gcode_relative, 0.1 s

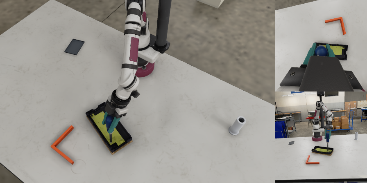R 466 163 197, 40 -16 -90, -35 -93 1, 35. Camera 766 509 1086, -47 -32 -83, -56 83 0

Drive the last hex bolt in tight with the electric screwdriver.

G91 G1 X0.0 Y0.1 Z0.0 A0.0 B0.0 C0.0 S0.3
